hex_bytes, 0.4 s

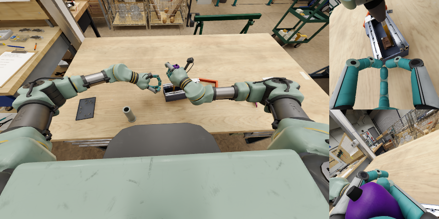R 10 390 486, -54 4 84, 39 90 21, 11, tips 0 2 137, -13 -8 57, 19 -13 85. L -29 512 443, 80 58 14, 22 -7 -97, 8, tips 0 12 133, 10 -6 133, -10 -6 132. Base. Camera 580, 0 87 49, 100 0 0

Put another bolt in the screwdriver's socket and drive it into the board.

8038007E6800800800FFF800800800800800800800800800800800800800800800F2E800800800800800800800800800800800800
